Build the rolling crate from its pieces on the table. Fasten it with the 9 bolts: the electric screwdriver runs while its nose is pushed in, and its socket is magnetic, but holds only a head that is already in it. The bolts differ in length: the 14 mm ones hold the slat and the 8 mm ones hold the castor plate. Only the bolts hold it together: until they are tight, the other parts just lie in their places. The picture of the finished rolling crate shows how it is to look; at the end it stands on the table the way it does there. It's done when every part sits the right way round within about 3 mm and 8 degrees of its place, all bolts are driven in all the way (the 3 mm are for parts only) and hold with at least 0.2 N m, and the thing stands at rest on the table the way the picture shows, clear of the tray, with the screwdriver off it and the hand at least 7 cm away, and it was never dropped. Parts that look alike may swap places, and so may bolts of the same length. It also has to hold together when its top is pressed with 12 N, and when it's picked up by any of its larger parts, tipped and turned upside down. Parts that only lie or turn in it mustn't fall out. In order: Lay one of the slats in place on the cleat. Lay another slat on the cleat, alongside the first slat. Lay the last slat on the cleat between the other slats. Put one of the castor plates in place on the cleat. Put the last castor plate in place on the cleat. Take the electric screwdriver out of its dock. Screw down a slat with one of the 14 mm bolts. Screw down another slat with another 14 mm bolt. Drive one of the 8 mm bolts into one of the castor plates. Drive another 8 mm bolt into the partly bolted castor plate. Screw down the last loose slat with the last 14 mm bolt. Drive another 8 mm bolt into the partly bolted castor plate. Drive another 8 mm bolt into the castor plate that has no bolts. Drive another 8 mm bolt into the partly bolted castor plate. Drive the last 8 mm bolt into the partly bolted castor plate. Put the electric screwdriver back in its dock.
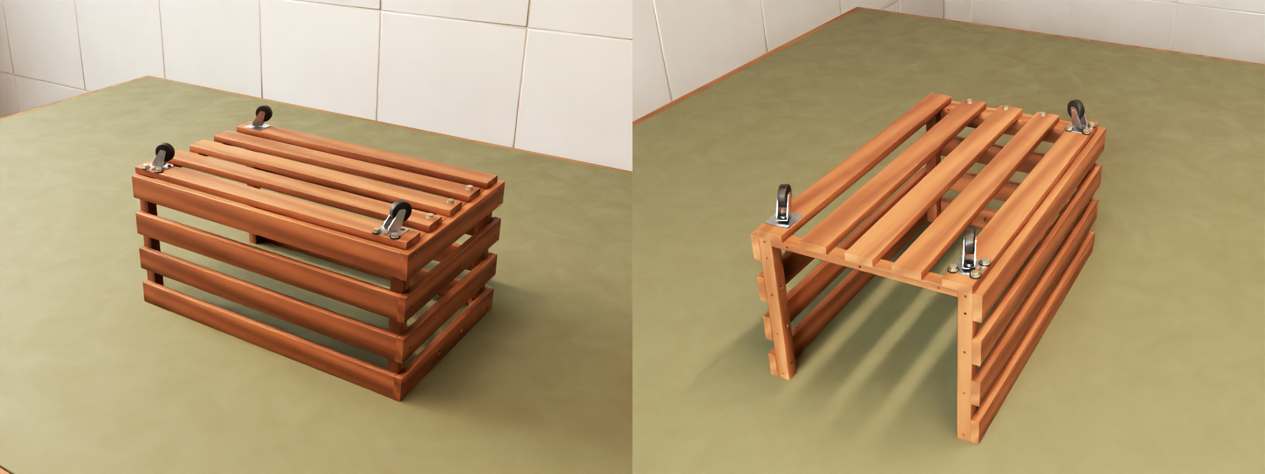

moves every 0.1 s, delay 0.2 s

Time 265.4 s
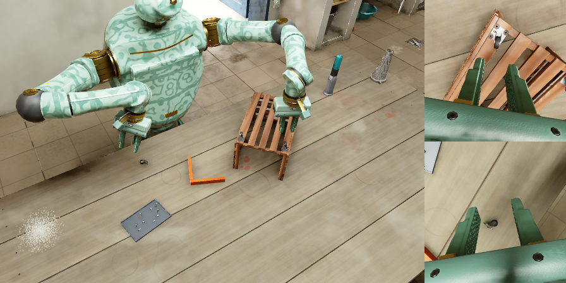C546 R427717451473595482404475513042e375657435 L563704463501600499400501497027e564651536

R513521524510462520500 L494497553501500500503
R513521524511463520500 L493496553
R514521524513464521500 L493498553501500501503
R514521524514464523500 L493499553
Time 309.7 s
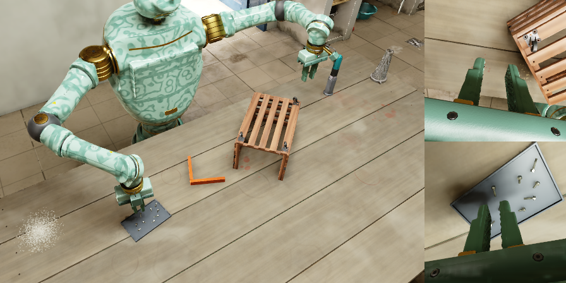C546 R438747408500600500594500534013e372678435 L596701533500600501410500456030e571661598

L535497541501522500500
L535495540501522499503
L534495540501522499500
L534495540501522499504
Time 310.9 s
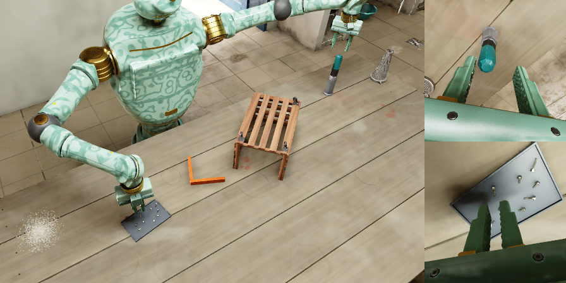C546 R438748407500600500594500534013e372679435 L639696582499600500412499548047e571661600

L504517505
L501509502500501499504
L500503500
L500500500500500499497
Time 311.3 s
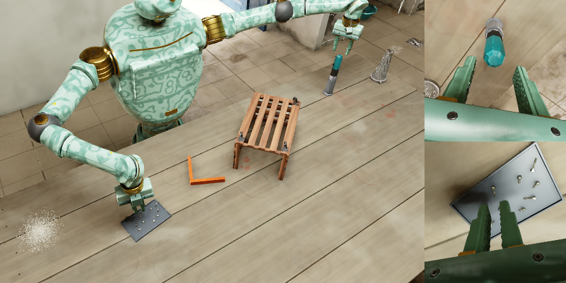C546 R438748407500600500594500534013e372679435 L642704586500600500416499554049e572662598

hold
hold
hold
hold
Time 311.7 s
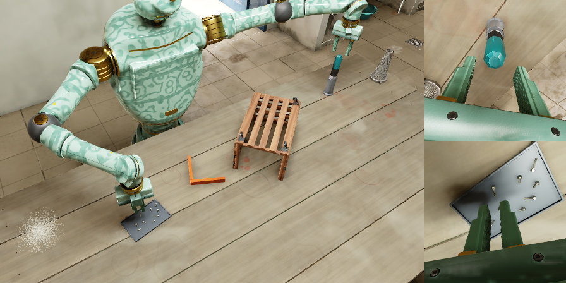C546 R438748407500600500594500534013e372679435 L642704585501600500416500554048e572663599

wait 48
L500502500
L500508499
L500517498
L500526498
L499531499
L499533500
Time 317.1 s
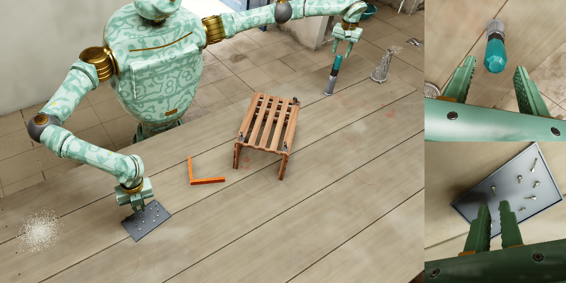C546 R438748407500600500594500534013e372679435 L642708585501600500416500554048e572664599

L499529500
L500521500
L500512501
hold
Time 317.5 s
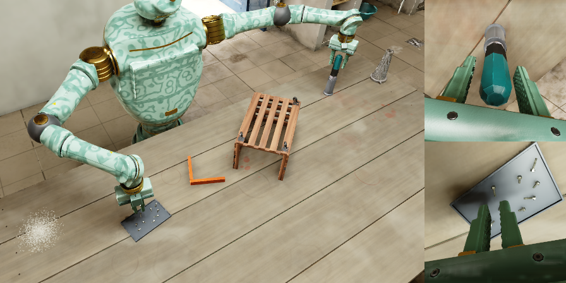C546 R438748407500600500594500534013e372679435 L642721584500600501416500554048e571668601

hold
L500499500500500500460
L500500500500500500460
L500500500500500500470
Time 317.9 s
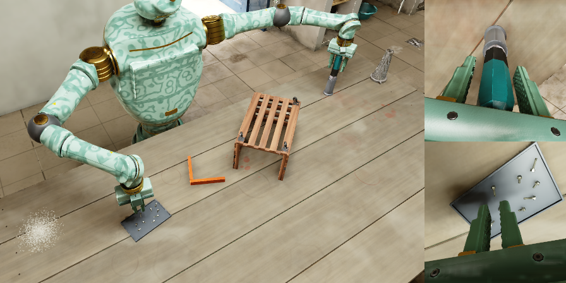C546 R438748407500600500594500534013e372679435 L642725585500600500416500554048e571669601

hold
hold
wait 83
R500502500 L500497500
R500506500 L500491501
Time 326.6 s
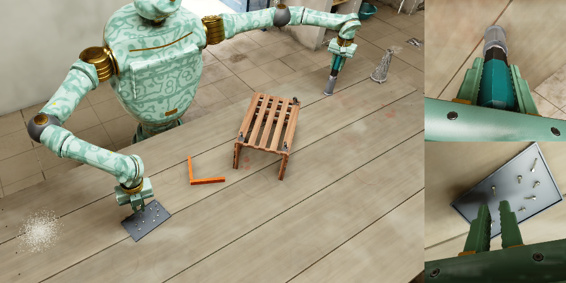C546 R438748407500600500594500534013e372679435 L642725585500600501416500554029e571669601

R499511501 L500481500
R499516501 L499470500
R499516500500500500500 L499464500
R500512500 L499463499
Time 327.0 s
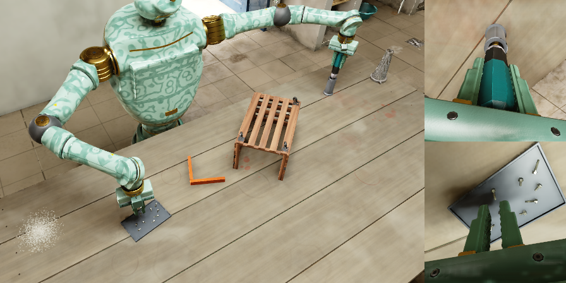C546 R438751408500600500594500534013e372680435 L642720585500600500416500554029e571668601

R500507500 L499462499
L499462499
L499466499
L499475499
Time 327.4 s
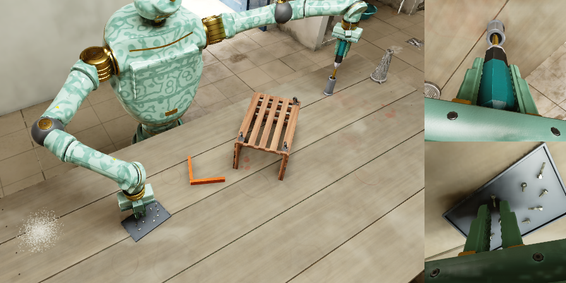C546 R438756407500600500594500534013e373683435 L642704585501600500416500554029e572664599

L494479493500500501500
L483476483499499503500
L473474473497498504500
L467478466496497505500
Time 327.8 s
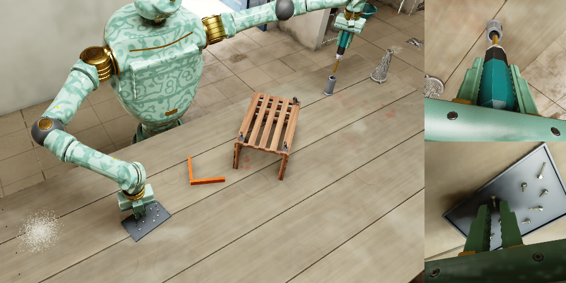C546 R438756407500600500594500534013e373683435 L640694582499600500416499554029e572659595

L464481462496497505500
L463483461497497506500
L461482461497497506500
L460481460497497507500
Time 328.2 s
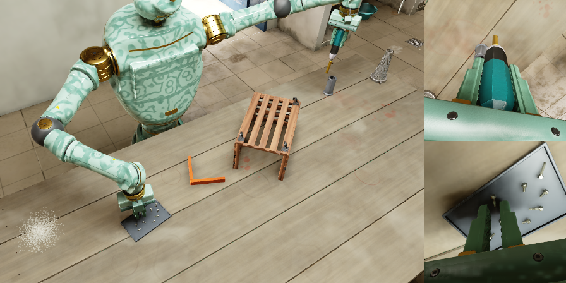C546 R438756407500600500594500534013e373683435 L627685568493600495414497550029e570658600

L460481459496497507500
L461482459496497506500e500490494
L462482460497497506500
L462481461497497506500
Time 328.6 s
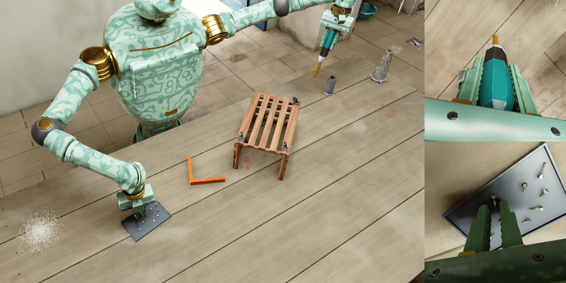C546 R438756407500600500594500534013e373683435 L611678551485598491412491547029e570657600

L462481461497498507500
L461484462496498507500
L461486462496497507500
L461488461497497506500e504498483
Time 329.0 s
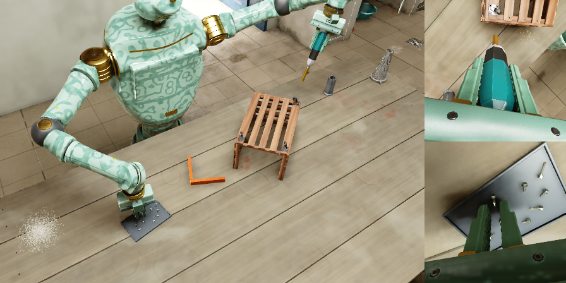C546 R438756407500600500594500534013e373683435 L595671535477596486411485544029e571653595

L461490460497497506500
L460492460497497507500
L459496460497497508500
L459499460497497507500
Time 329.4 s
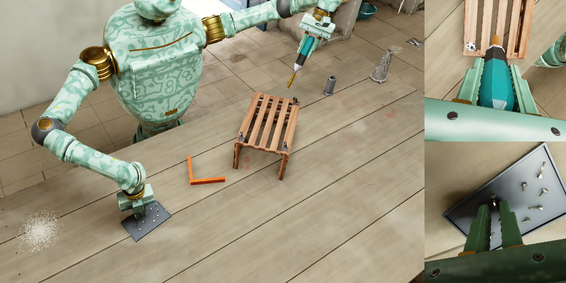C546 R438756407500600500594500534013e374683435 L579667518470594481411480541029e573653588

L459502460497497507500
L459504460497497507500
L460507460497497507500
L460508461497498507500
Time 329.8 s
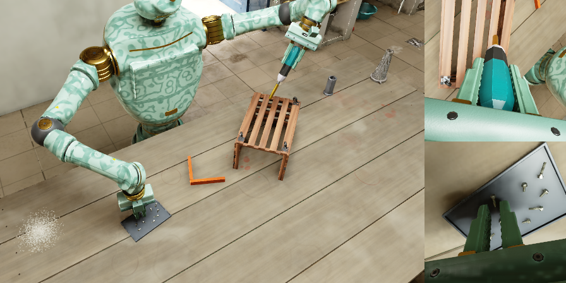C546 R438756407500600500594500534013e374683435 L562668501462590477411473538029e574655577

L461509462497498507500
L461511463498497507500
L462512462498497507500
L462511460497497507500
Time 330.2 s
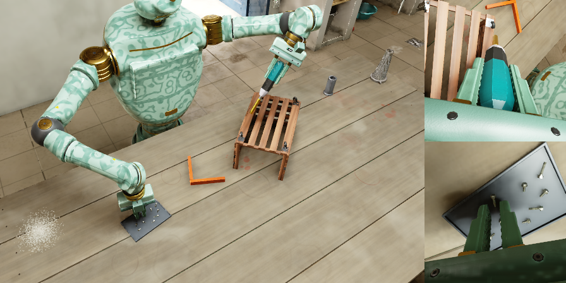C546 R438756407500600500594500534013e374683435 L546672484455585472413466536029e575659565

L462511460497497507500
L462511460497498507500
L466510464498498507500
L471507470498498506500e491507475
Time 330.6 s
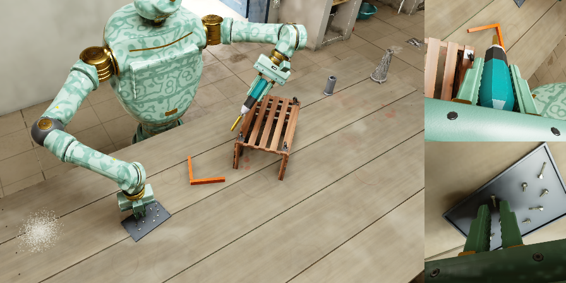C546 R438756407500600500594500534013e374683435 L530677468449580468415459533029e573664551

L478505479498498504500
L485503487499499503500
L491501493
hold
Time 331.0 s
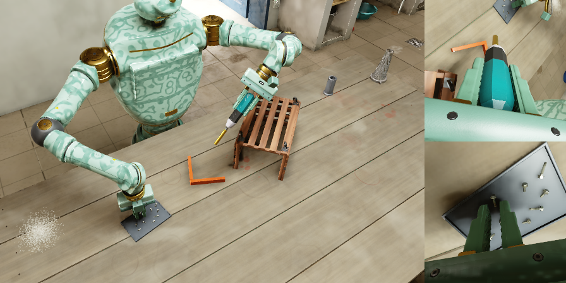C546 R438756407500600500594500534013e373683435 L520681456445576465417454532029e569668540

hold
hold
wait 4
L499498501499500501500
hold
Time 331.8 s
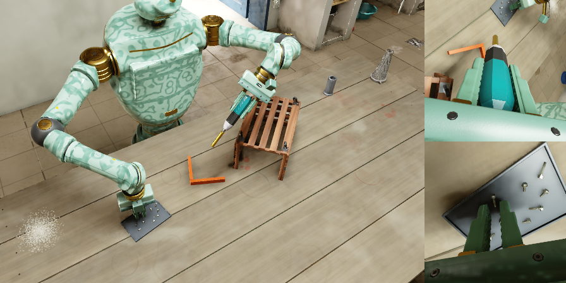C546 R438756407500600500594500534013e373683435 L518681455444575465418453532029e568668538

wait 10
L500499501
hold
hold
hold
hold
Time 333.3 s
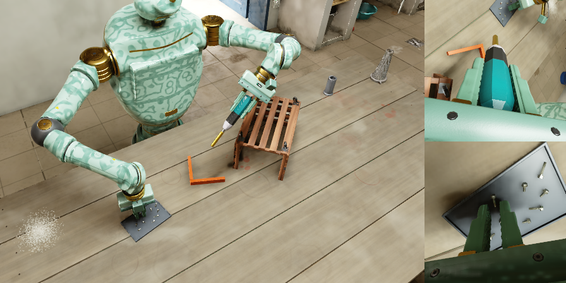C546 R438756407500600500594500534013e373683435 L518681455443574465418453532029e568669538

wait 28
R500500501500501500496
R500503501500503500500
R500506501500504500500
R500507501500503500500
R500505501
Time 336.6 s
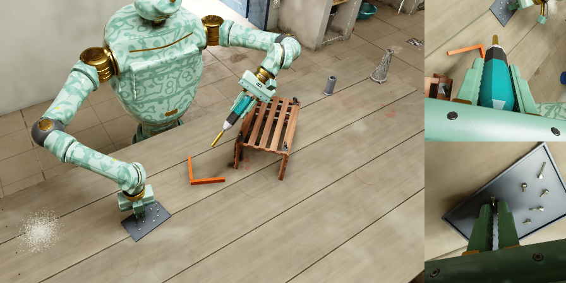C546 R438757407500600500595500531008e374683435 L518681455443574465418453532029e568669538

R499502501
hold
hold
hold
hold
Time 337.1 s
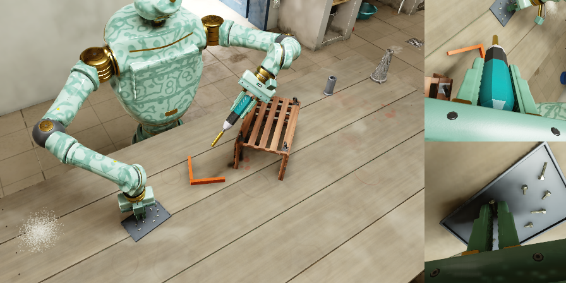C546 R438758408500600500595500530008e374684435 L518681455443574465418453532029e568669538

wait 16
R499501501500500500492
hold
R499501501
hold
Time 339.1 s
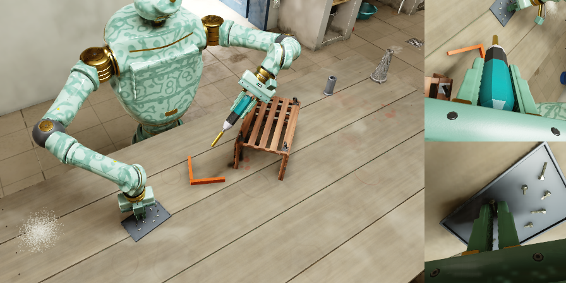C546 R438758408500600500595500530002e374684435 L518681455443574465418453532029e568669538

hold
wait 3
R500498500
R500492501500501500500
R504483503501504499500
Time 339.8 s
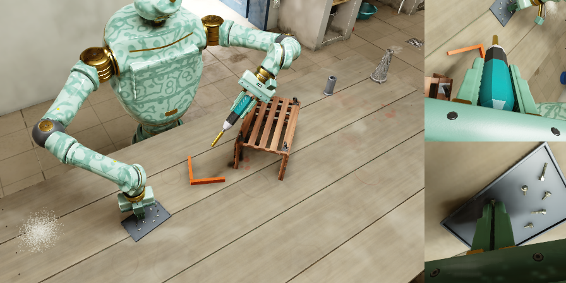C546 R438758408500600500595500530002e374684435 L518681455443574465418453532029e568669538

R514473508503510495500
R525468515507518492500
R535469521510526490500
R541471526513531488500
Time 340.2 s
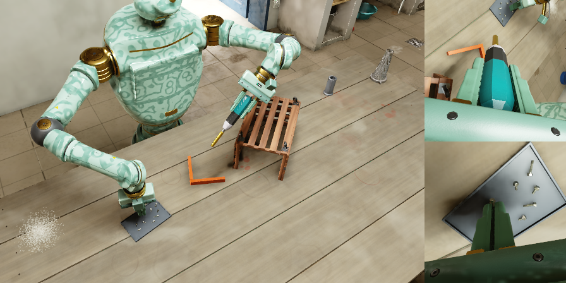C546 R441752409503600502597497523002e373682435 L518681455443574465418453532029e568669538

R544472528516532488500
R544472528518532489500
R545472528520531490500
R544473527521530491500
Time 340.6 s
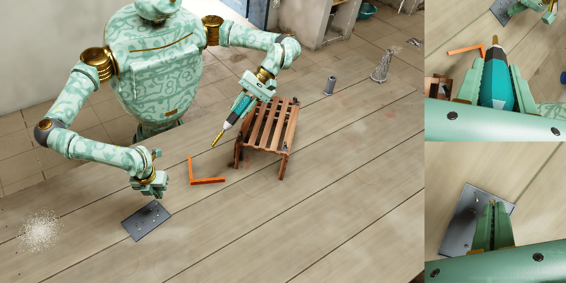C546 R457740419522597514596481479002e376683434 L518681455443574465418453532029e568669538

R542473526522529492500
R538475524522526494500
R534478520520522495500
R527482515516516496500 L498500500
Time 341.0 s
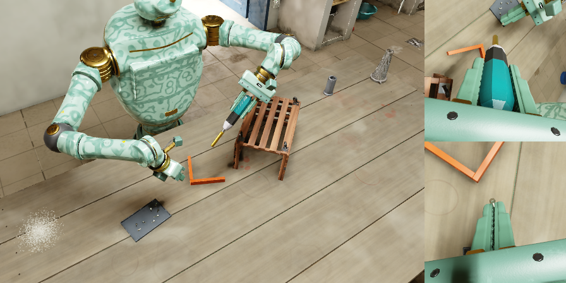C546 R476728429542586527574484435002e382688433 L518681455443574465418453532029e568669538

R518487510510510497500 L495505498
R510492506506506499500 L490510495
R504496502 L486516492500500500500
L485518492
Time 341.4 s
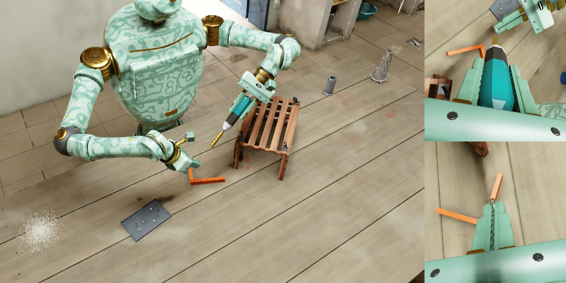C546 R487721436554577534555498417002e388692434 L517682454443574465418453532029e568669538

L488514494
L493507497
hold
L499499501
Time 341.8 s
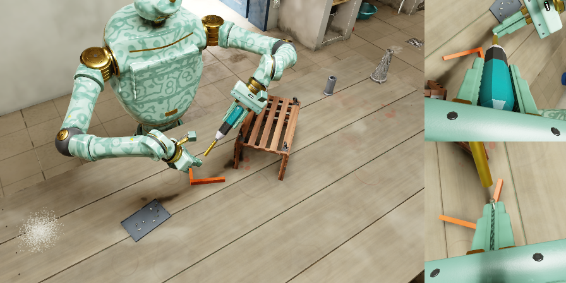C546 R488720436555576535553500415002e389692434 L512689451443575465418453532029e566673534

hold
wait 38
L499499500
hold
L498500499
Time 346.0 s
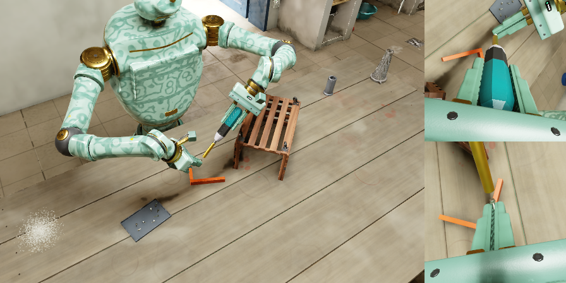C546 R488720436555576535553500415002e389692434 L511690451443575465418453532029e566673534

R500498501 L497501499
hold
R499499501 L498500500
L498500500
